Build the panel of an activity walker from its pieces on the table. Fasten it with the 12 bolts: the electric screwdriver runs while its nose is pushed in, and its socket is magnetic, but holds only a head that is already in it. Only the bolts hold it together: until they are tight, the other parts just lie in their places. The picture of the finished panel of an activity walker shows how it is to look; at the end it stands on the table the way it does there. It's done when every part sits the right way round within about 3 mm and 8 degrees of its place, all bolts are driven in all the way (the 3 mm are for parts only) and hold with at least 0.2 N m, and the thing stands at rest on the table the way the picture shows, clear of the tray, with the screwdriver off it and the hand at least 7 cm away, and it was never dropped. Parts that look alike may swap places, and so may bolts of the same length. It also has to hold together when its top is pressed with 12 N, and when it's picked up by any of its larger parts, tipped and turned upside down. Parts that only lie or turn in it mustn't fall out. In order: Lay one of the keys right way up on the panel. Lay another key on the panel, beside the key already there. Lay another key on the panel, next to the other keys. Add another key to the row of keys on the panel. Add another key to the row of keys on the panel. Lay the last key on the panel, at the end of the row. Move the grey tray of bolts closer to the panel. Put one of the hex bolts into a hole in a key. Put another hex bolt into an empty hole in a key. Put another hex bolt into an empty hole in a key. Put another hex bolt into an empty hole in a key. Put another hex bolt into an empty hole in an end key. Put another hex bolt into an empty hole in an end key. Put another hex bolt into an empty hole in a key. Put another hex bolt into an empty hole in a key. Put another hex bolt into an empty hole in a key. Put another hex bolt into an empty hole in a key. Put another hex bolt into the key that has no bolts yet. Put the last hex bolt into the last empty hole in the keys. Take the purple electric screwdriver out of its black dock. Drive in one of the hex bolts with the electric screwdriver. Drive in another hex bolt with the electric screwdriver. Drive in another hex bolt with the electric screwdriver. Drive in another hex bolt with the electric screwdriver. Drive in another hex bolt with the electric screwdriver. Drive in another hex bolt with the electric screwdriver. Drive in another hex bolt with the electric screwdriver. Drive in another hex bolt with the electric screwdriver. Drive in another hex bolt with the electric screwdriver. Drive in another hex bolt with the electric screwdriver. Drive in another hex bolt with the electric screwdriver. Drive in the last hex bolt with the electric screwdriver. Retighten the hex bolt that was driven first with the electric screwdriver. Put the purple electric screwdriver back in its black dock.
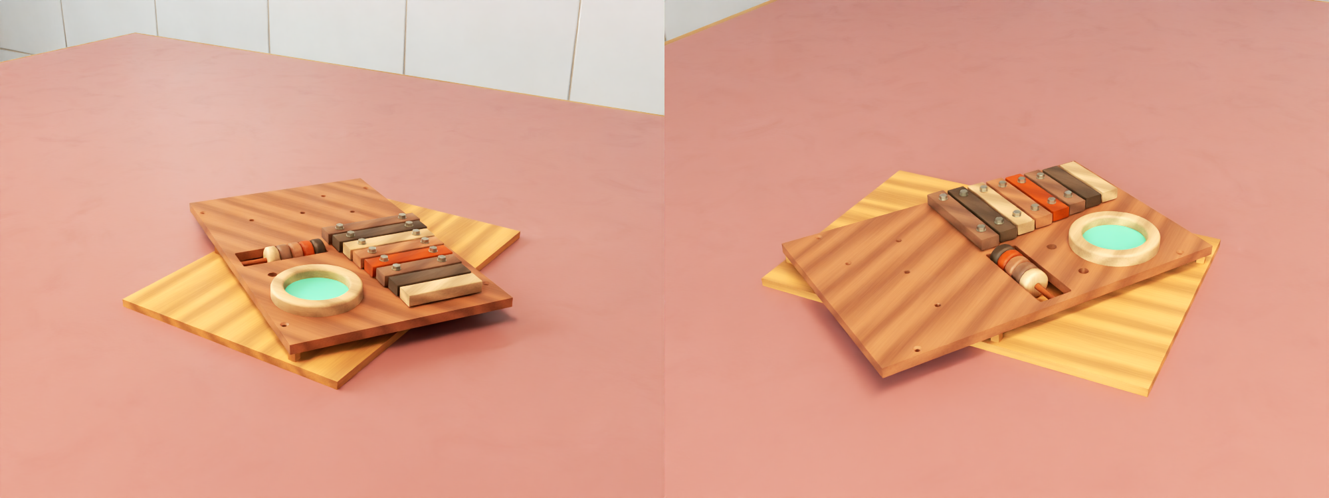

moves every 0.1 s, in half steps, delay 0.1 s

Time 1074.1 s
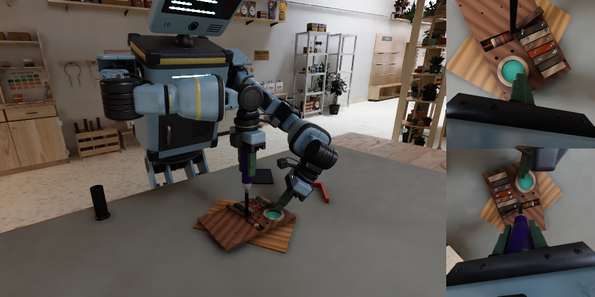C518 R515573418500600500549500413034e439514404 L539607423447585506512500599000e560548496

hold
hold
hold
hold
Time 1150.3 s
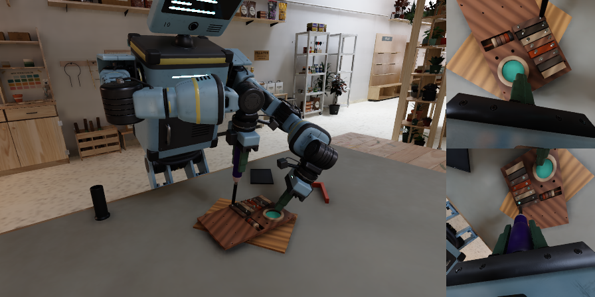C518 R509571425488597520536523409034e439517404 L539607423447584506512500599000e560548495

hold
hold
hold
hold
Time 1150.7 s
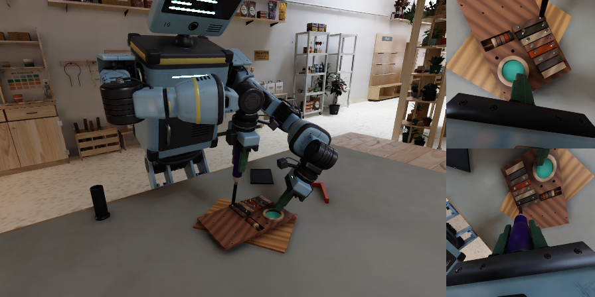C518 R509571425488597520536523409034e439517404 L539607423447584506512500599000e560548495

hold
hold
hold
hold
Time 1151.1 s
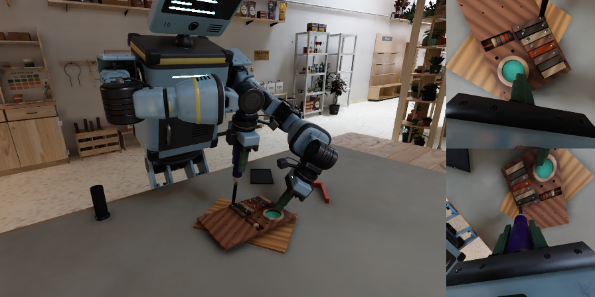C518 R509571425488597520536523409034e439517404 L539607423447584506512500599000e560548495

hold
hold
hold
hold
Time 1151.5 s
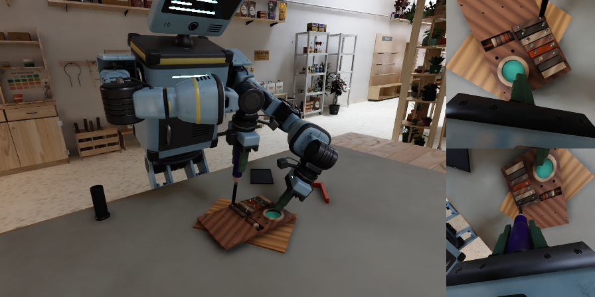C518 R509571425488597520536523409034e439517404 L539607423447584506512500599000e560548495

hold
hold
hold
hold
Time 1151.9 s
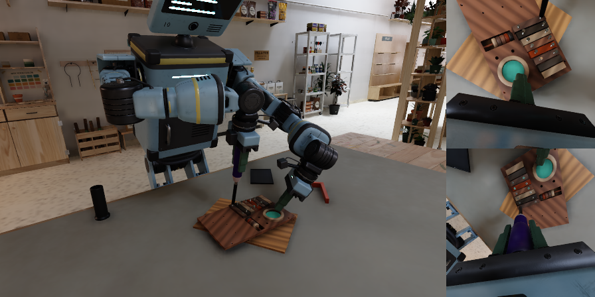C518 R509571425488597520536523409034e439517404 L539607423447584506512500599000e560548495

hold
hold
hold
hold
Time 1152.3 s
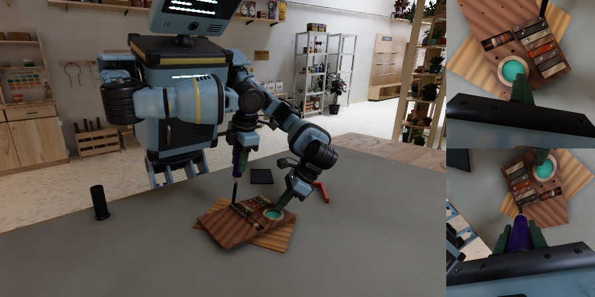C518 R509571425488597520536523409034e439517404 L539607423447584506512500599000e560548495

hold
hold
hold
hold
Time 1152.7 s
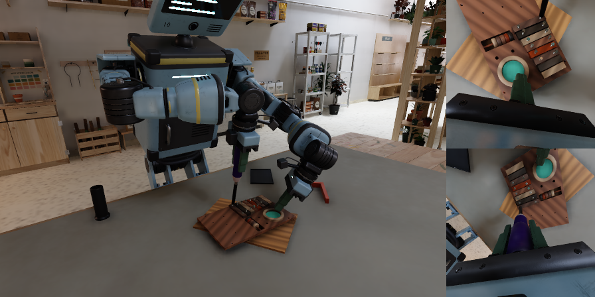C518 R509571425488597520536523409034e439517404 L539607423447584506512500599000e560548495

hold
hold
hold
hold
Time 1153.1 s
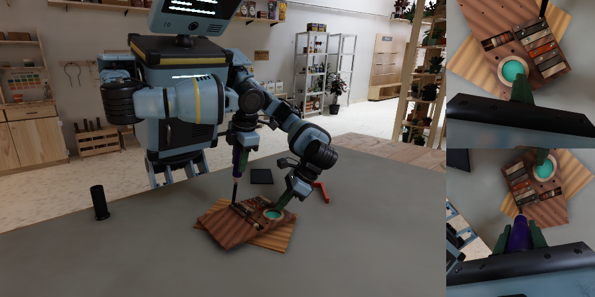C518 R509571425488597520536523409034e439517404 L539607423447584506512500599000e560548495

hold
hold
hold
hold
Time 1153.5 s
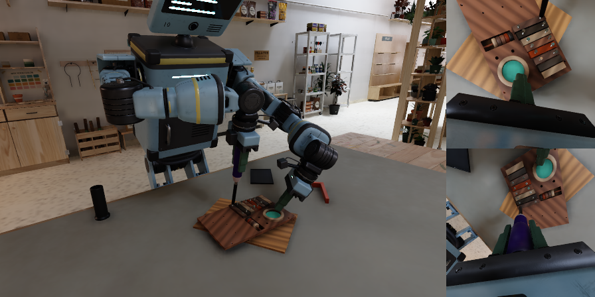C518 R509571425488597520536523409034e439517404 L539607423447584506512500599000e560548495

hold
hold
hold
hold
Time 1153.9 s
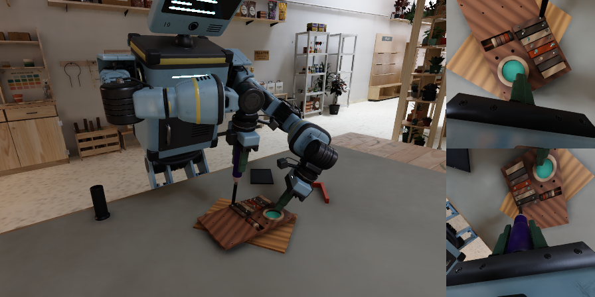C518 R509571425488597520536523409034e439517404 L539607423447584506512500599000e560548495

hold
hold
hold
hold
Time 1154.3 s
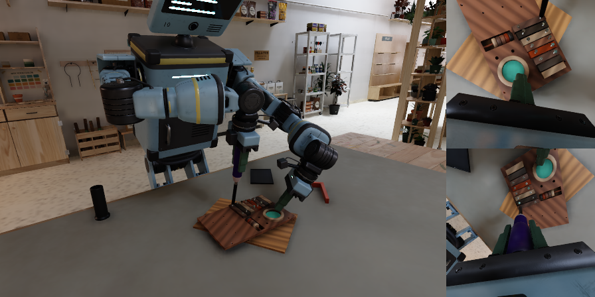C518 R509571425488597520536523409034e439517404 L539607423447584506512500599000e560548495

hold
hold
hold
hold
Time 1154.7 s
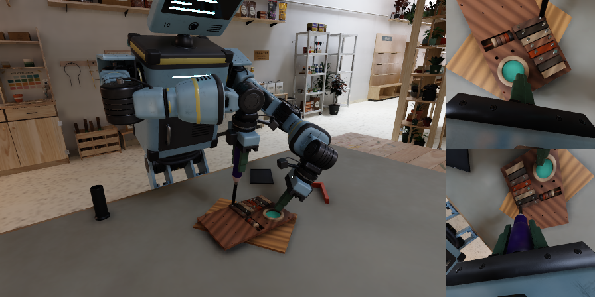C518 R509571425488597520536523409034e439517404 L539607423447584506512500599000e560548495

hold
hold
hold
hold
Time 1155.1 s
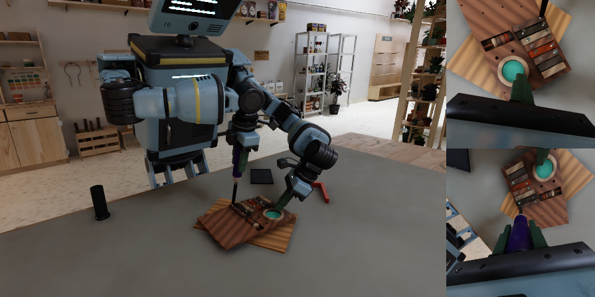C518 R509571425488597520536523409034e439517404 L539607423447584506512500599000e560548495

hold
hold
hold
hold
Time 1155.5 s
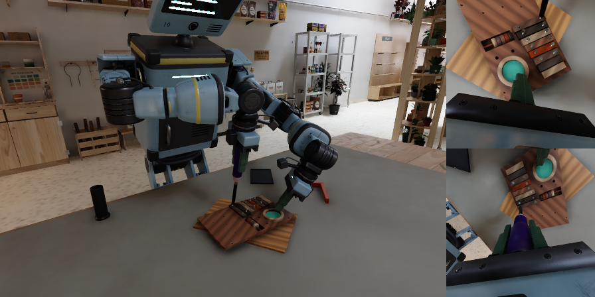C518 R509571425488597520536523409034e439517404 L539607423447584506512500599000e560548495

hold
hold
hold
hold
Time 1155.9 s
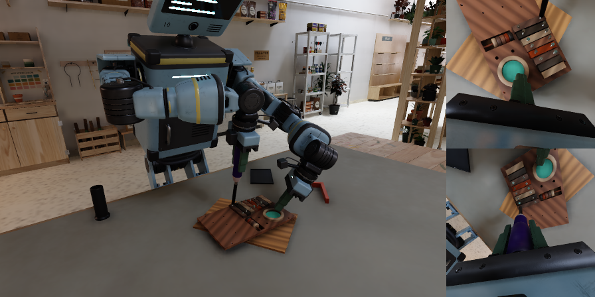C518 R509571425488597520536523409034e439517404 L539607423447584506512500599000e560548495

hold
hold
hold
hold
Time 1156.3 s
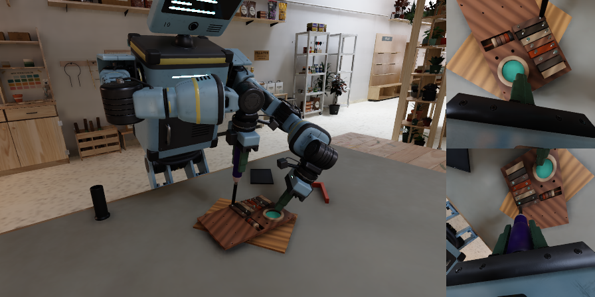C518 R509571425488597520536523409034e439517404 L539607423447584506512500599000e560548495

hold
hold
hold
hold
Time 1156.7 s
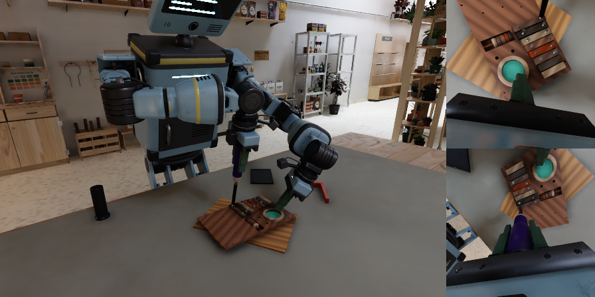C518 R509571425488597520536523409034e439517404 L539607423447584506512500599000e560548495

hold
hold
R500500500
R498500501497500500500
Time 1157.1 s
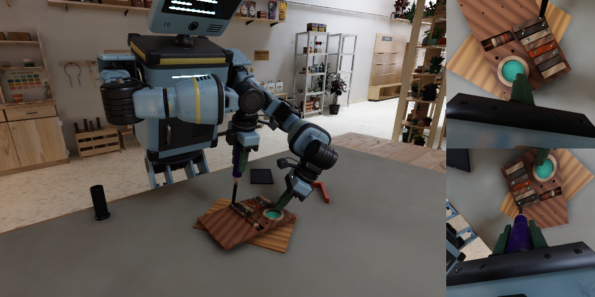C518 R509571425488597520536523409034e439517404 L539607423447584506512500599000e560548495

R498498504495500497500
R498498507493500495500
R496498508495500497500
R496498508495500497500
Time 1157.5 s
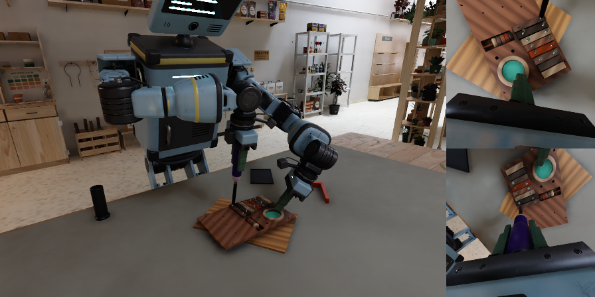C518 R508571427491598516536518408034e437516403 L539607423447584506512500599000e560548495

R498498507495500497500
R497498505495500497500
R495498507495500497500
R495500507493500498500
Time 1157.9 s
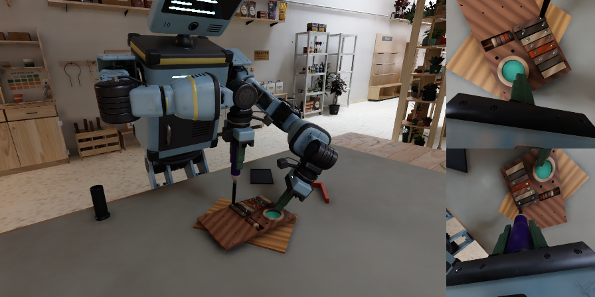C518 R507570428494599512537513408034e436516403 L539607423447584506512500599000e560548495

R497500505493500498500
R498500507495500497500
R495500507495500497500
R495500507495500497500
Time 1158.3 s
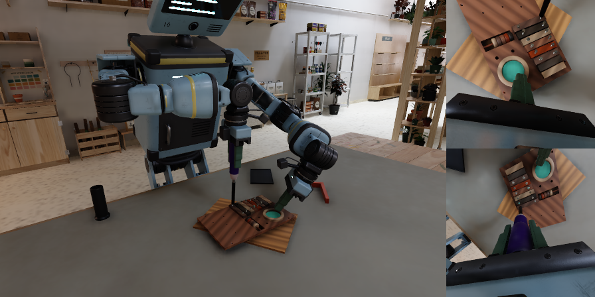C518 R506570430496600507537508407034e435515402 L539607423447584506512500599000e560548495

R498500507495500497500
R498500507495500497500
R495500507495500497500
R497500505495500497500
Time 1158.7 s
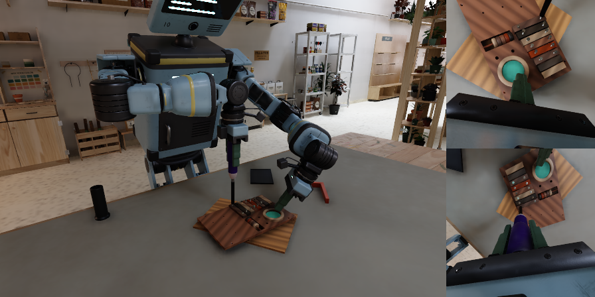C518 R505570432499600502537502407034e434514402 L539607423447584506512500599000e560548495

hold
hold
hold
hold
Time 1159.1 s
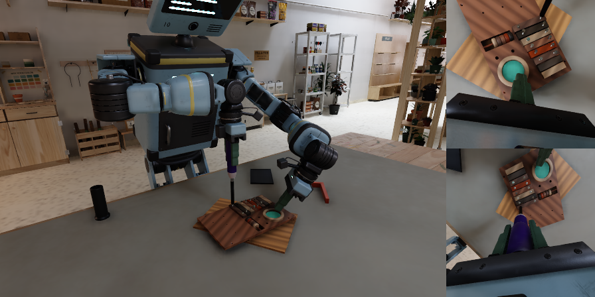C518 R504570432500600500537500407034e434514402 L539607423447584506512500599000e560548495

hold
hold
hold
hold
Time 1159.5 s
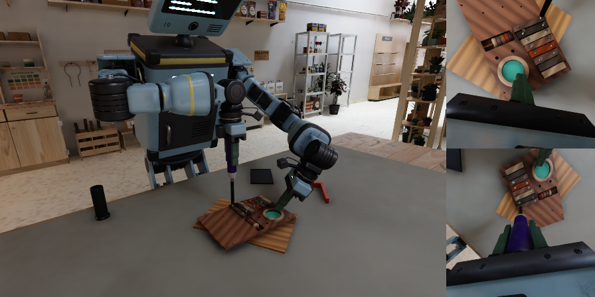C518 R504570432500600500537500407034e434514402 L539607423447584506512500599000e560548495

hold
hold
hold
hold
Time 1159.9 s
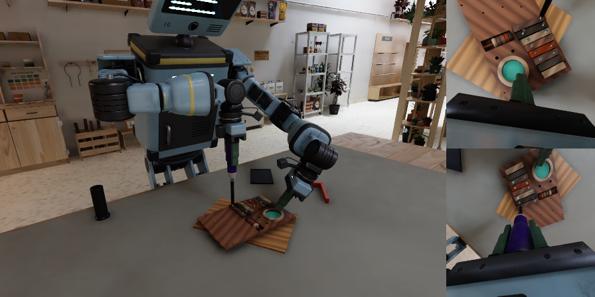C518 R504570432500600500537500407034e434514402 L539607423447584506512500599000e560548495

hold
hold
hold
hold
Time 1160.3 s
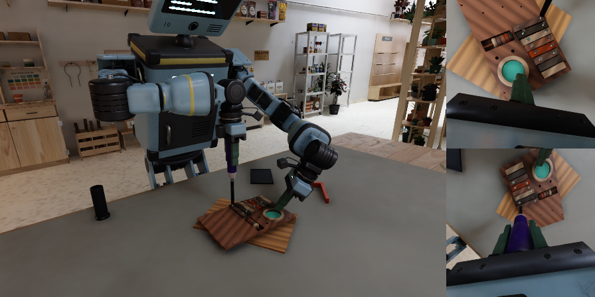C518 R504570432500600500537500407034e434514402 L539607423447584506512500599000e560548495

hold
hold
hold
hold
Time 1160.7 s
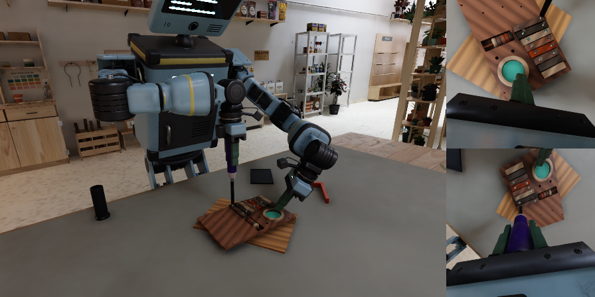C518 R504570432500600500537500407034e434514402 L539607423447584506512500599000e560548495

hold
hold
hold
hold
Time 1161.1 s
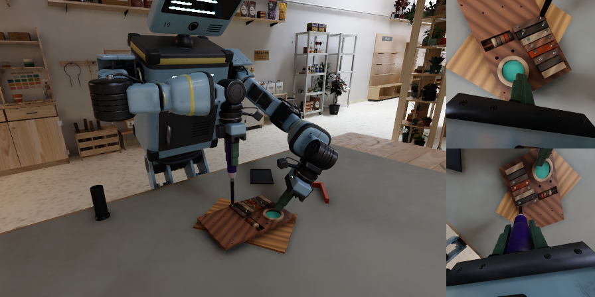C518 R504570432500600500537500407034e434514402 L539607423447584506512500599000e560548495

hold
hold
hold
hold
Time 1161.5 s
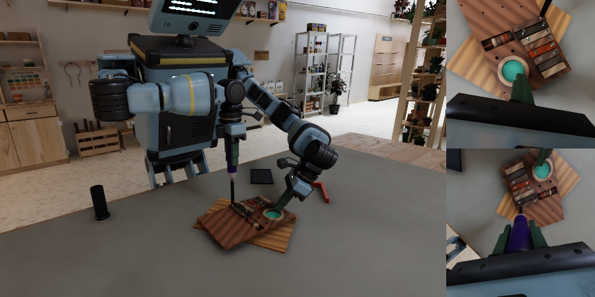C518 R504570432500600500537500407034e434514402 L539607423447584506512500599000e560548495

hold
hold
hold
hold
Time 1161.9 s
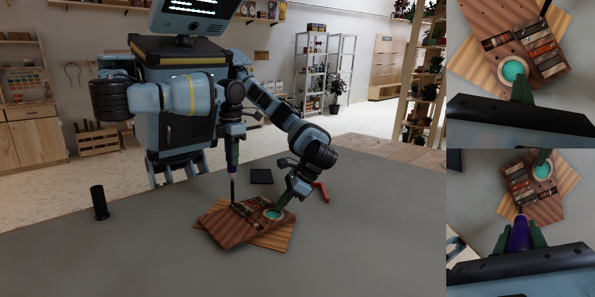C518 R504570432500600500537500407034e434514402 L539607423447584506512500599000e560548495

hold
hold
hold
hold
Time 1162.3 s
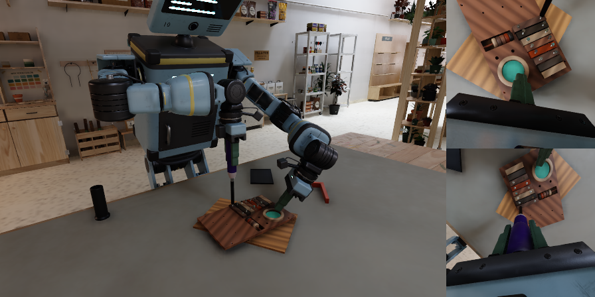C518 R504570432500600500537500407034e434514402 L539607423447584506512500599000e560548495

hold
hold
hold
hold
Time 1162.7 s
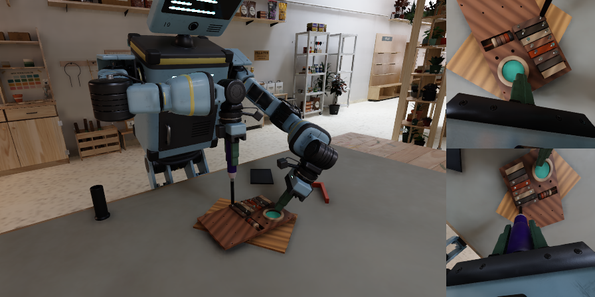C518 R504570432500600500537500407034e434514402 L539607423447584506512500599000e560548495

hold
hold
hold
hold
